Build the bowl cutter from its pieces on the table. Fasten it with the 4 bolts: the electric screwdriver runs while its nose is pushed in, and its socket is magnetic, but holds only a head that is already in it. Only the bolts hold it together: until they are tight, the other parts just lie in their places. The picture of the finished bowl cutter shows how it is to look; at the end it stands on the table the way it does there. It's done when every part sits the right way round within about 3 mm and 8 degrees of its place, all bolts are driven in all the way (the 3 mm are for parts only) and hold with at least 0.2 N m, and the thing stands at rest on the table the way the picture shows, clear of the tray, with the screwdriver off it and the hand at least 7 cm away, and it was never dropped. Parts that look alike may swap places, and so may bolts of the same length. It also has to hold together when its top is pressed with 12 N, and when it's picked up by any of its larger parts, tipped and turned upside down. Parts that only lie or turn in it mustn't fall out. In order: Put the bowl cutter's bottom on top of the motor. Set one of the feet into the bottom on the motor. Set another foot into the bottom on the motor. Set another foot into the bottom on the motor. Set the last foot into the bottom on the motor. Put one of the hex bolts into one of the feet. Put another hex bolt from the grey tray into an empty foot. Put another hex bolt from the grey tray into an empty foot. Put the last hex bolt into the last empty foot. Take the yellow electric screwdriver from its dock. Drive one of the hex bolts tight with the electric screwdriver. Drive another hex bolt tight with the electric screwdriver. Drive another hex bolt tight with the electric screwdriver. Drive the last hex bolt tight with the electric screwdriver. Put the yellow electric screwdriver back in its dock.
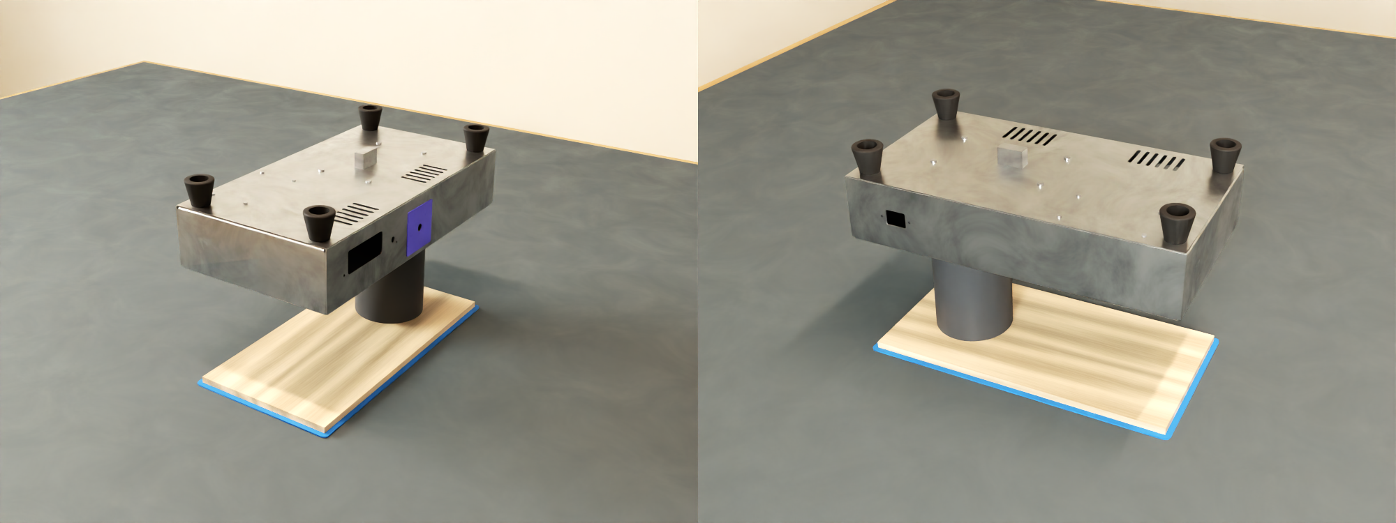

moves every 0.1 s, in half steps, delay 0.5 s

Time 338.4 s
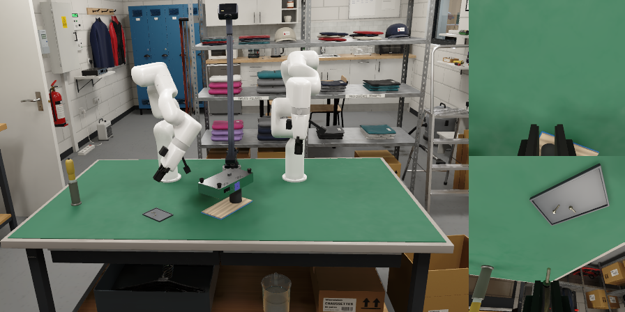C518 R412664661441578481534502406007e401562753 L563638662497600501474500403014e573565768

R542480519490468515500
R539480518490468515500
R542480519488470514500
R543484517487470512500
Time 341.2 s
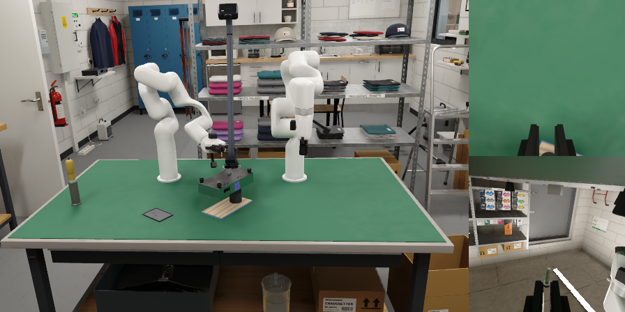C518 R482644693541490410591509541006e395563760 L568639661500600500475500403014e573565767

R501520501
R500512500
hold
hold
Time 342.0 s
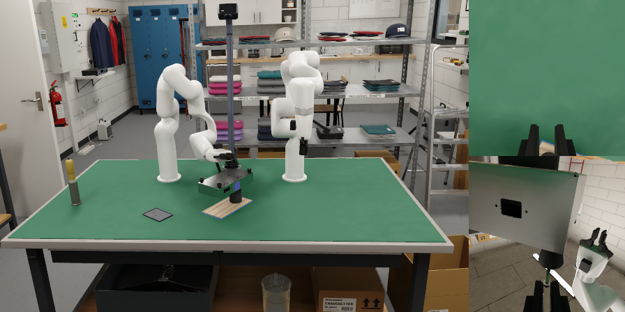C518 R491655698555480419584510554006e427565756 L568639661500600500475500403014e573565767

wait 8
R500502500
hold
R500504500
R501504499
R500504500
R500504500
R500506500
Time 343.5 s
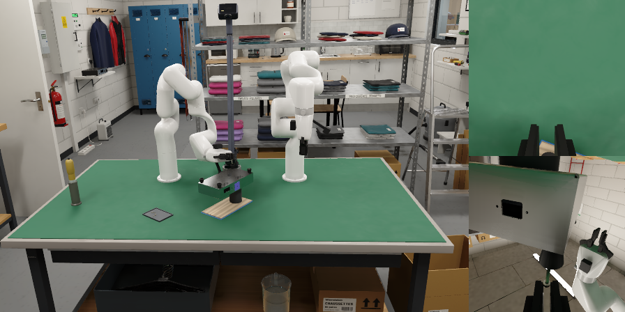C518 R491655698555480419584510554006e428565756 L568639661500600500475500403014e573565767

R500504500
R500504500
R500504500
R500504500
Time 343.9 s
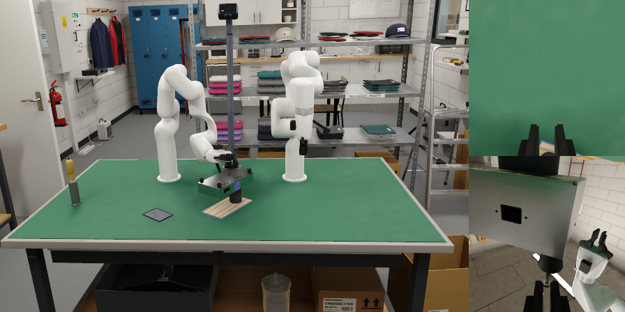C518 R491655697554480419584510554006e429565756 L568639661500600500475500403014e573565767

R500504500
hold
hold
hold
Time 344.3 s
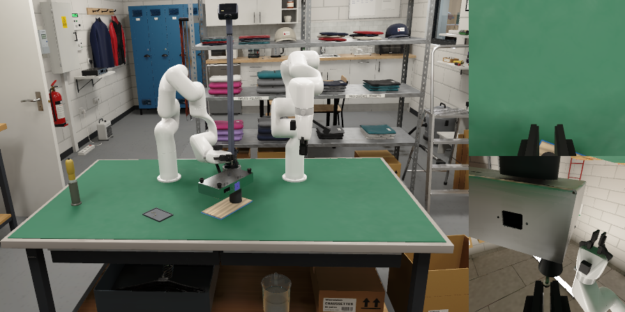C518 R491657698555480419584510554006e431566756 L568639661500600500475500403014e573565767

hold
hold
hold
R500502500
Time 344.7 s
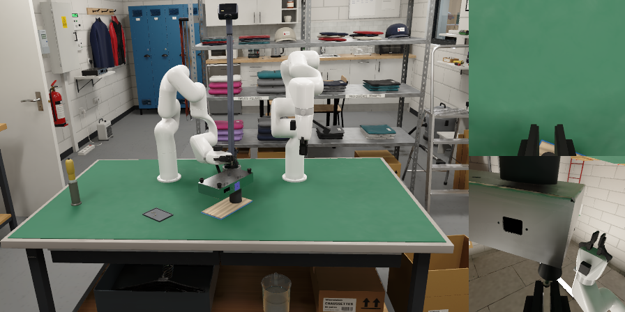C518 R491657698555480419584510554006e432566756 L568639661500600500475500403014e573565767

R500504500
R500504500
hold
R500502500
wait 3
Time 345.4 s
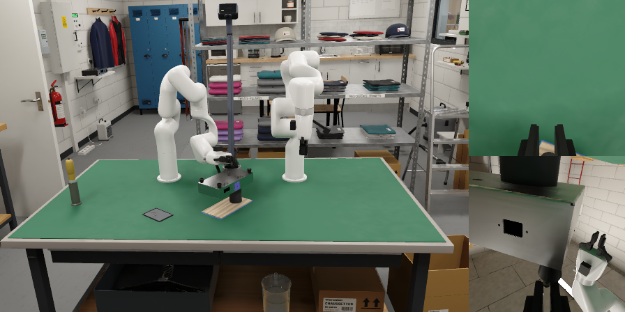C518 R491658697555480419584510554006e433567756 L568639661500600500475500403014e573565767

Re495500483
hold
hold
hold
R501502499
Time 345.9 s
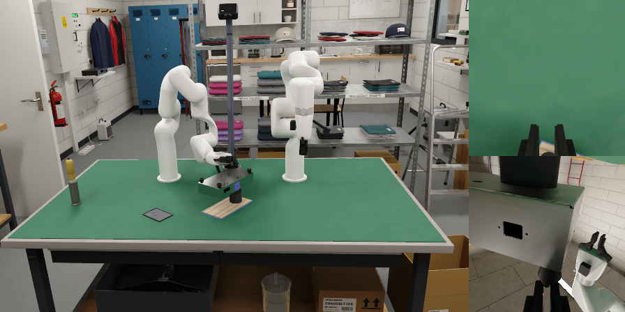C518 R491658697555480419584510554006e434567756 L568639661500600500475500403014e573565767

hold
R501502501
hold
hold
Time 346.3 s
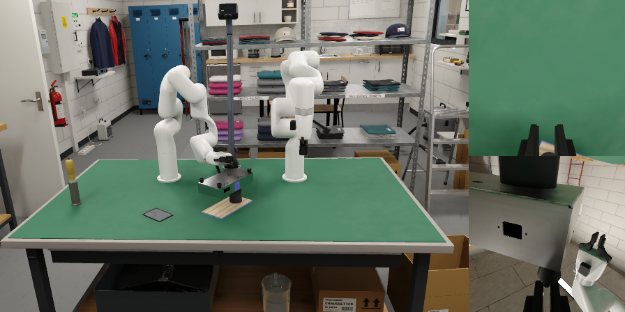C518 R491658698555480419584510554006e433567754 L568639661500600500475500403014e573565767

hold
hold
hold
hold
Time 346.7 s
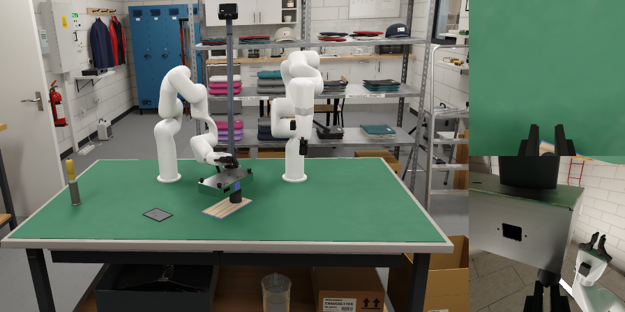C518 R491659697554480419584510554006e434567753 L568639661500600500475500403014e573565767

R500502500
R500504500
R500504500
hold
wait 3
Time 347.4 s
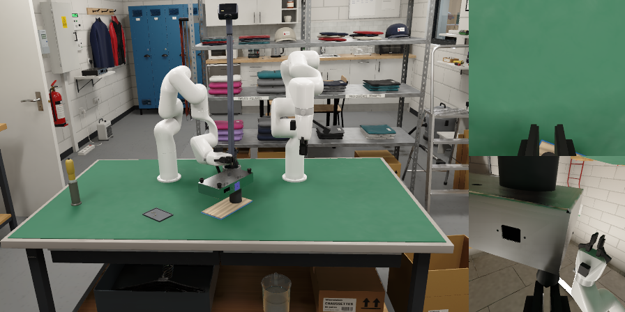C518 R491659698555480419584510554006e434567753 L568639661500600500475500403014e573565767

hold
hold
R500502500
hold
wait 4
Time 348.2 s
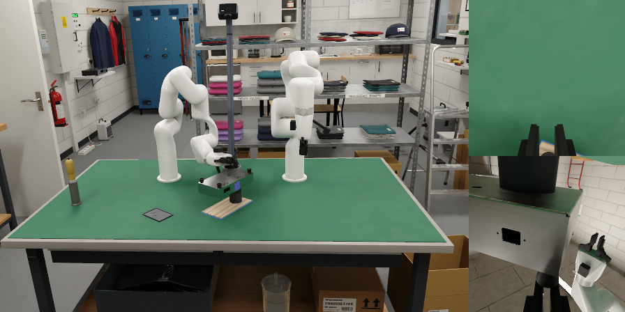C518 R491659698555480419584510554006e435568753 L568639661500600500475500403014e573565767

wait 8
R499500499
R499498499
R499498499
hold
hold
hold
hold
hold
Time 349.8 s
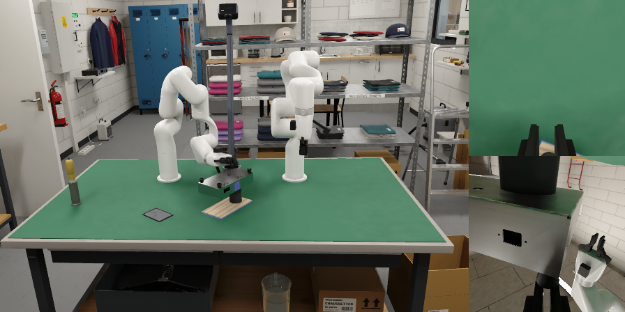C518 R491660697555480419584510554006e435568753 L568639661500600500475500403014e573565767

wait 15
R500500500500500500514
R500500500500500500508
hold
hold
hold
R500492500
R499480499
R489466494503504500500
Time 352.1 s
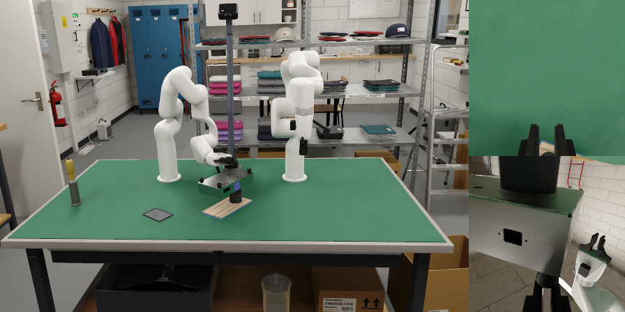C518 R491659697555480419584510554011e435568753 L568639661500600500475500403014e573565767

R472454485507512502500
R460460480511520506500
R451470474515526508500
R450484475518530508500
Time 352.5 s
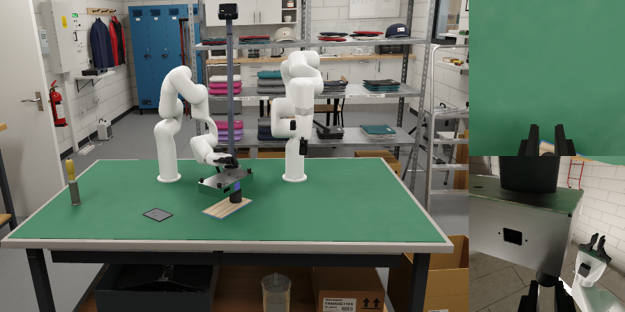C518 R491659697555480419584510554014e434567753 L568639661500600500475500403014e573565767

R454490477518530505500
R453494476520532504500
R453496476520532504500
R454498477520532504500
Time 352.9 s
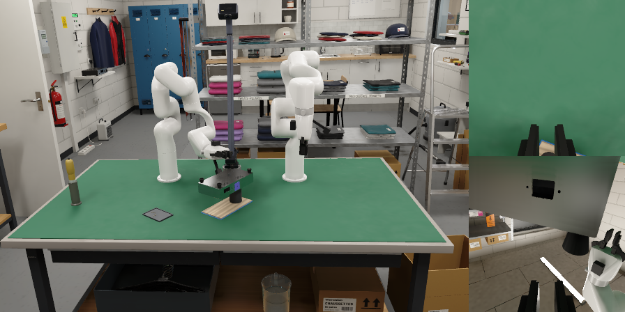C518 R486651695548485414588509547014e415562759 L568639661500600500475500403014e573565767

R454500477520532501500
R453502478518532499500
R453502478518532499500
R453504478520532498500
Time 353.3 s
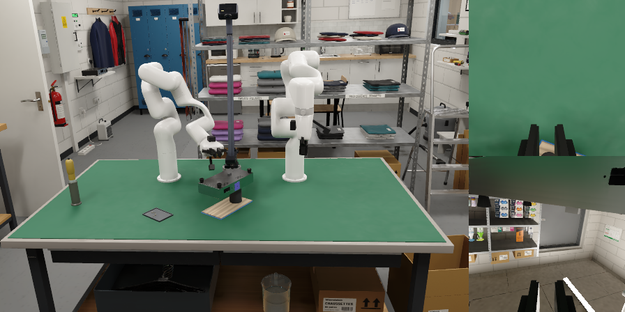C518 R475648689527499404596508527014e397563764 L568639661500600500475500403014e573565767

R451506477520532498500
R454508480519530496500
R454508480519532494500
R454510480519532494500
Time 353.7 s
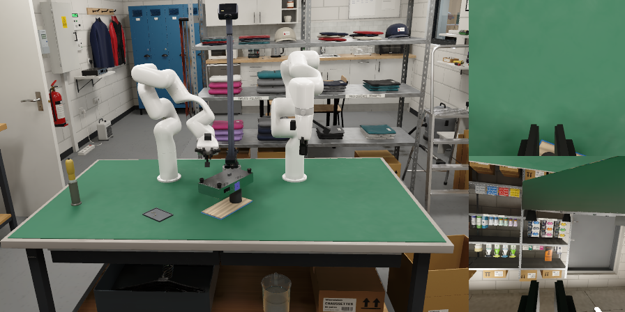C518 R465648684504513401600507505014e391564766 L568639661500600500475500403014e573565767

R454508480519532494500
R453510478517532492500
R454512480516530491500
R453514481517532489500
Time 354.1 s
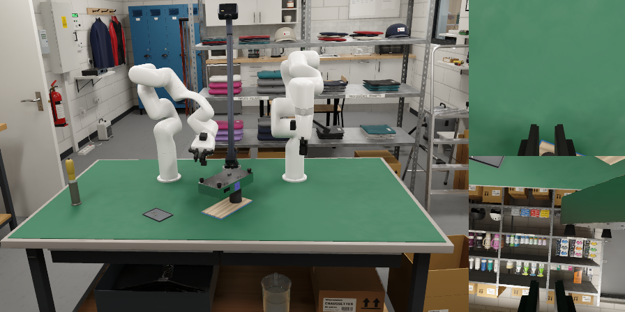C518 R455649680482527406598506483014e389564766 L568639661500600500475500403014e573565767

R455512481516532488500
R455516481515530489500
R457518483513530488500
R458518481515532486500
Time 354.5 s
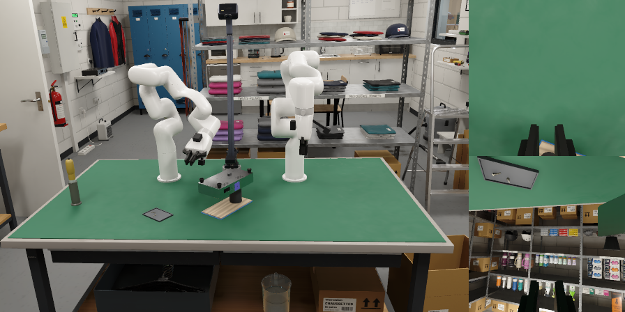C518 R445651675462541417592505461014e391564766 L568639661500600500475500403014e573565767

R458516481513532485500
R458518481510530485500
R460520483510530485500
R461522484510530485500
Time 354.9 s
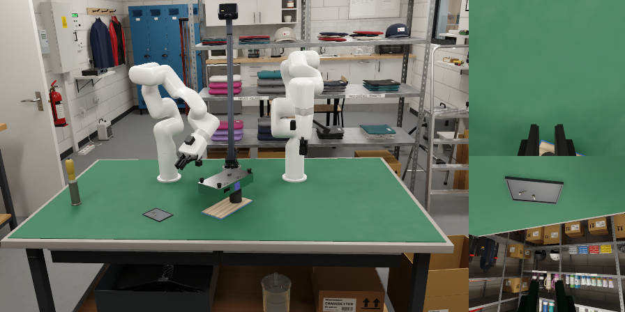C518 R434655671448554434580504441014e394563764 L568639661500600500475500403014e573565767

R460524483509532483500
R461526484508530482500
R462528483506530480500
R464530484506530480500
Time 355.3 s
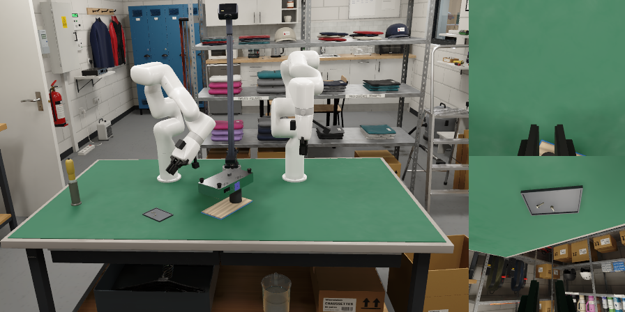C518 R425659667441565453564503423014e398562761 L568639661500600500475500403014e573565767

R468532486505530482500
R468534486505532482500
R472536488504530480500
R474538486501530480500
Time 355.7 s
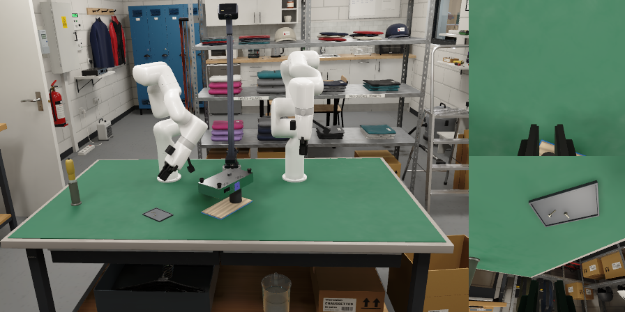C518 R417664663441575472545502411014e402562756 L568639661500600500475500403014e573565767

R476540489501530480500
R479544489498530480500
R479548489498530480500
R485552492498526483500
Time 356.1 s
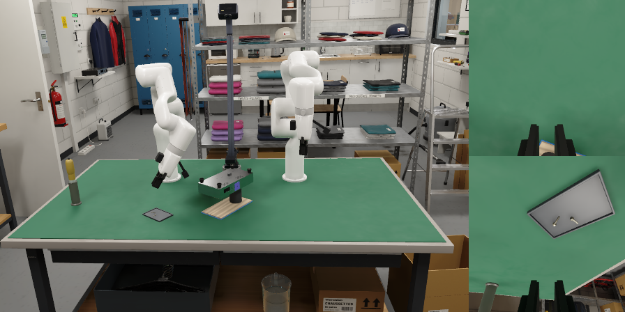C518 R409671660447584489523502403014e407562750 L568639661500600500475500403014e573565767

R486554494496522487500
R493552498498514491500
R497540500497506494500
R500530500
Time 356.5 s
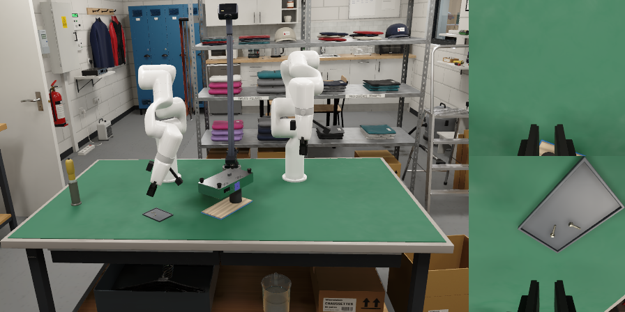C518 R404680657459591501499500400014e412564743 L568639661500600500475500403014e573565767

R499522501
R500510500500500500500
R500504500
hold
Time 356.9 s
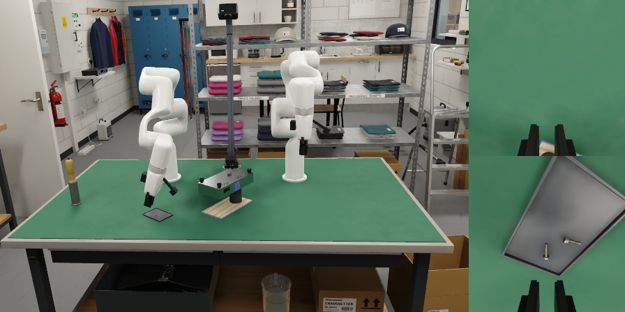C518 R401691656468595506483500402014e417567734 L568639661500600500475500403014e573565767

hold
hold
hold
hold
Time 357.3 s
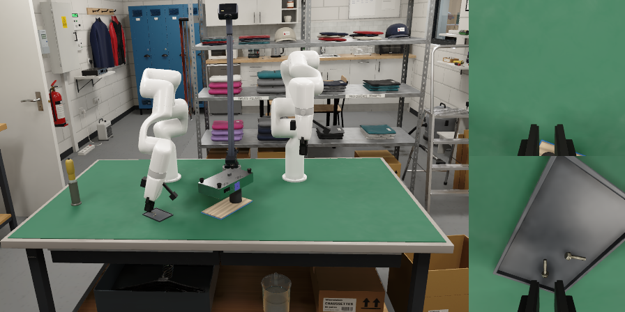C518 R401696656469595506482500402014e419568731 L568639661500600500475500403014e573565767

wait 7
R501502501
R501506501
R501508501
R500508503
R501506501
R501504501
R500502500
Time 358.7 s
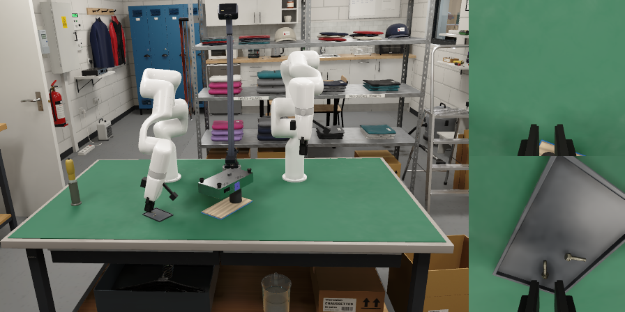C518 R401696656470595505482500402014e419568731 L568639661500600500475500403014e573565767

R499502499
R500502500501500499486
hold
hold
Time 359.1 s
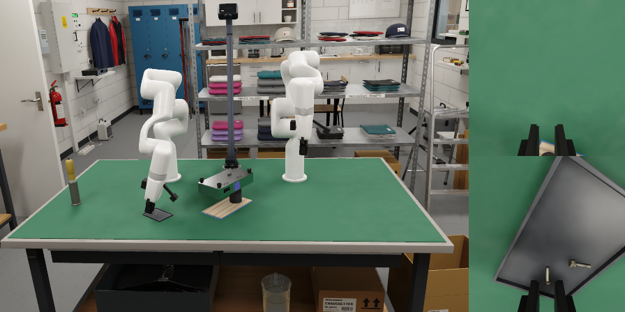C518 R401698656469595506482500402014e420569730 L568639661500600500475500403014e573565767

hold
hold
hold
hold
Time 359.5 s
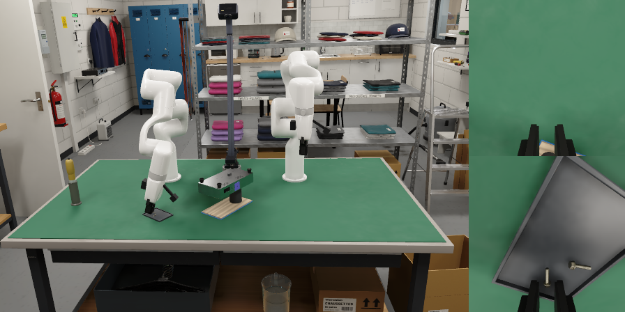C518 R401698656470595506482500402014e420569730 L568639661500600500475500403014e573565767

hold
hold
hold
hold
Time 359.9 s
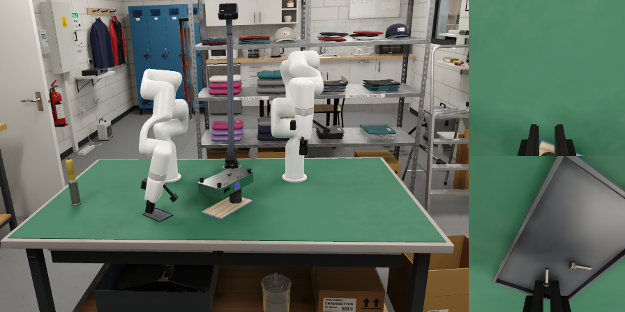C518 R401698656470595506482500402006e420569730 L568639661500600500475500403014e573565767

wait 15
R500494500
R500480500
R500462500500506503500
R501446504501514510500
R504442504504520516500
R505450506506526519500
R508460509509530519500e524506494
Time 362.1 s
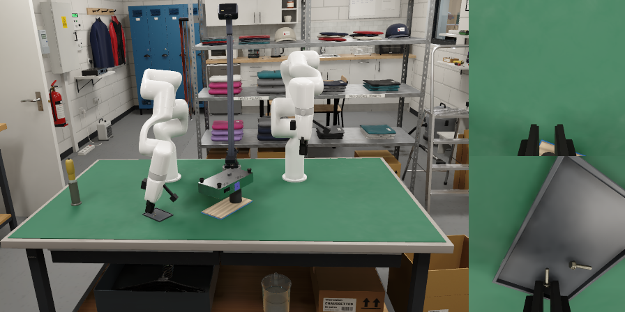C518 R401698656470595506482501402006e419569730 L568639661500600500475500403014e573565767

R511462506509530519500
R510464507512530519500
R512464510512532519500
R518466511515530519500
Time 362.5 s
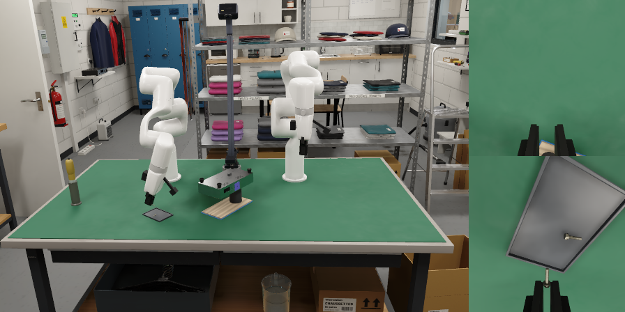C518 R402688657465593509473499404006e417566735 L568639661500600500475500403014e573565767

R518468511515530519500
R519470512515530516500
R522468512515532516500
R524470511516532515500
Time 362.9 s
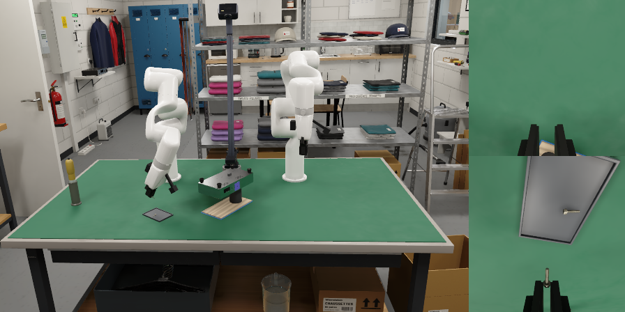C518 R403679659456587523453500412006e421568734 L568639661500600500475500403014e573565767

R525472509518530513500
R527472508519530512500
R528474510519532512500
R531476510521532511500
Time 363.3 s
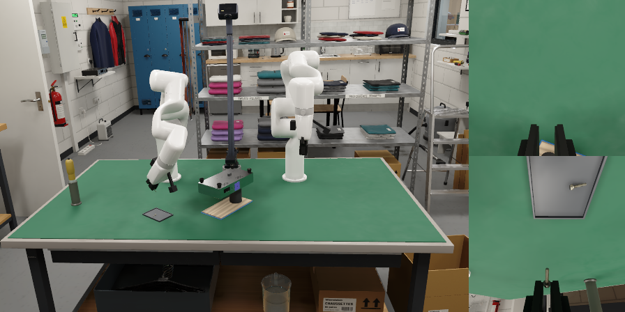C518 R407672661453578541434500425006e428572728 L568639661500600500475500403014e573565767

R532478508522530509500
R532478508521530508500
R531480507522532507500
R534480504522532507500
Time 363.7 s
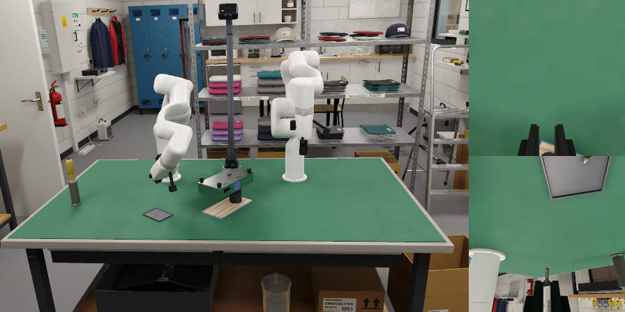C518 R412665663457567560419500441006e433578721 L568639661500600500475500403014e573565767

R534482504524532505500
R537480501523532504500
R535484500523534501500
R538486497523532501500
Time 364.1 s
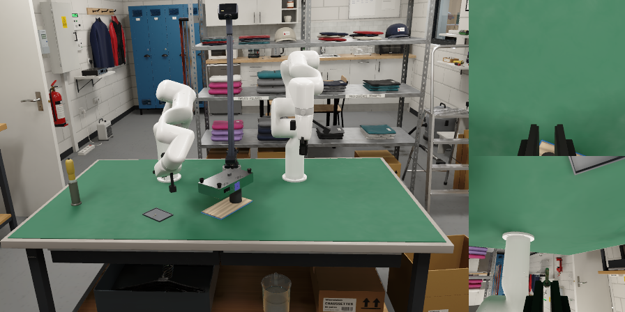C518 R419660666467555577408500461006e436587712 L568639661500600500475500403014e573565767

R537486496523532501500
R537486493523532498500
R536488491523534495500
R536490489523534495500
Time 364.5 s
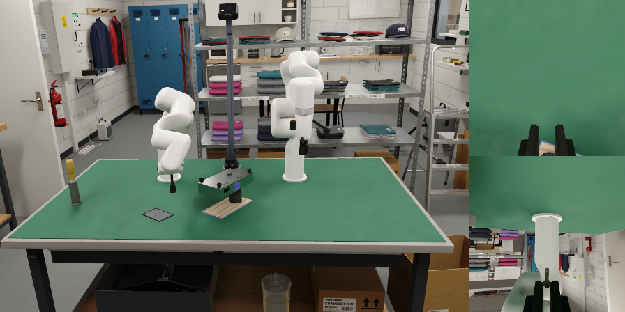C518 R426655666482542589402500480006e435597702 L568639661500600500475500403014e573565767

R534490487523532495500
R536490486521532494500e483522488
R536494483520532492500
R536496480519532491500
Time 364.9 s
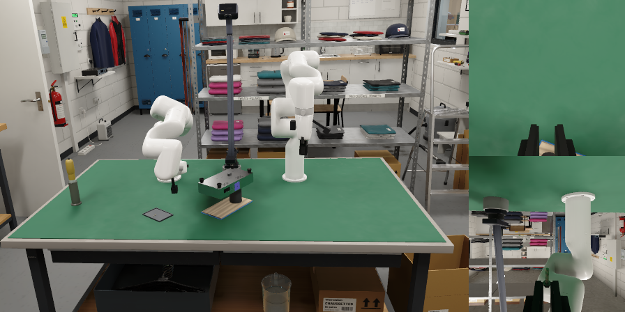C518 R435651666505526596400501505006e430606695 L568639661500600500475500403014e573565767

R533498480522534491500
R536498477520534489500
R535502473519534488500
R532508470516530488500
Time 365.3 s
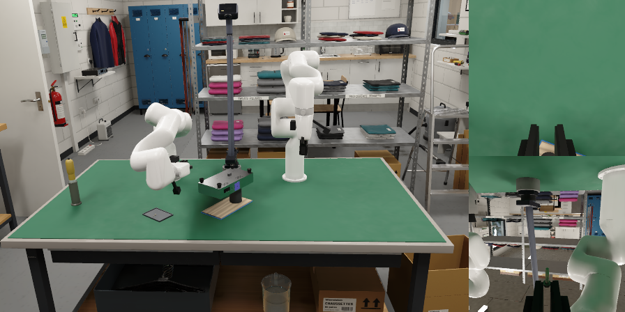C518 R443649663528510595404501528006e425612691 L568639661500600500475500403014e573565767

R532518470515526489500
R524524475510518493500
R512526486504510496500
R505522493501506499500
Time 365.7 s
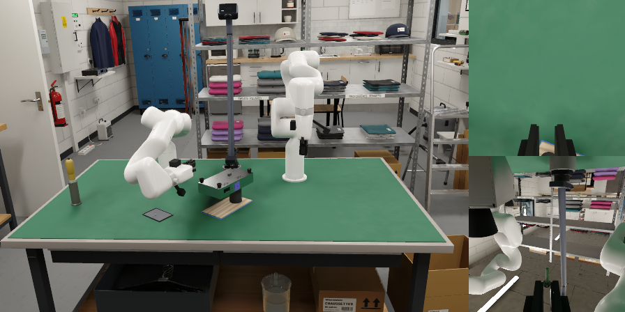C518 R451648659549494587413501549006e422612690 L568639661500600500475500403014e573565767

R503516497
hold
hold
hold
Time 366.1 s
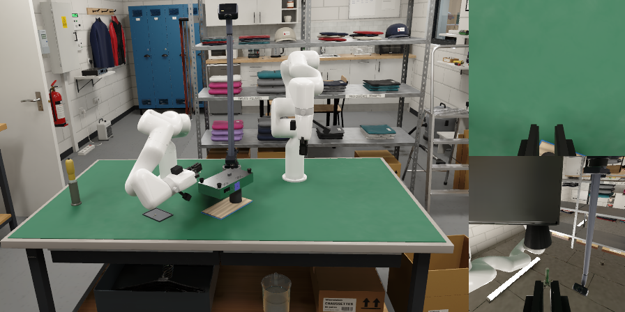C518 R457650654561483577422501563006e421615689 L568639661500600500475500403014e573565767

R500502500
hold
hold
hold
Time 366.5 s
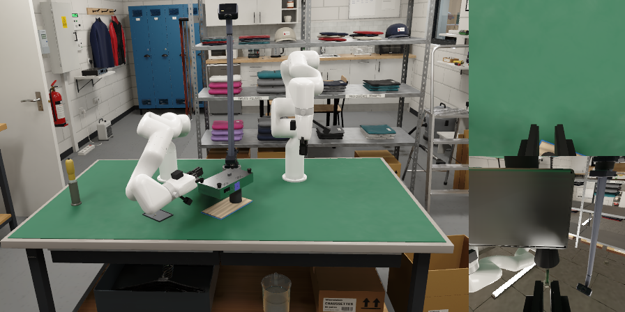C518 R458654652564481575424501565006e420617689 L568639661500600500475500403014e573565767

hold
hold
hold
hold
hold
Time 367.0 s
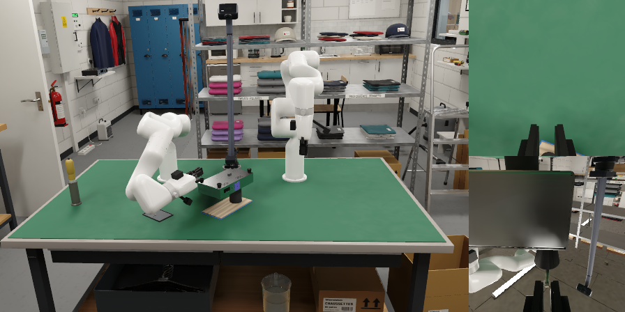C518 R458655652564481575424501565006e420617689 L568639661500600500475500403014e573565767

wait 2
R500502500
R500504500
R500504500
R500504500
R500504500
R500504500
R500504500
R500504500
R500506500
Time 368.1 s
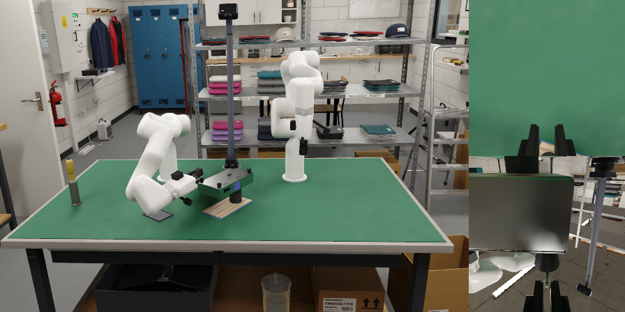C518 R458655652564481575424501565006e420617688 L568639661500600500475500403014e573565767

hold
R499504499
R499504499
R500506500
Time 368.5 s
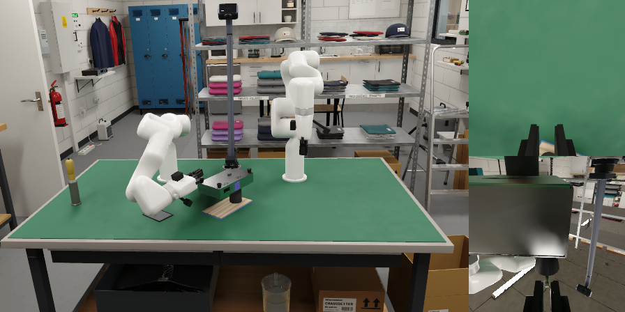C518 R458656652564481575424501565006e420618688 L568639661500600500475500403014e573565767

R501506501
hold
hold
hold
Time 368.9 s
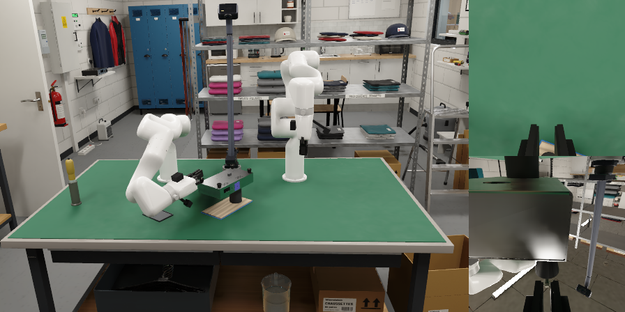C518 R458657652564481575424501565006e420618688 L568639661500600500475500403014e573565767

hold
Re441478498
hold
hold
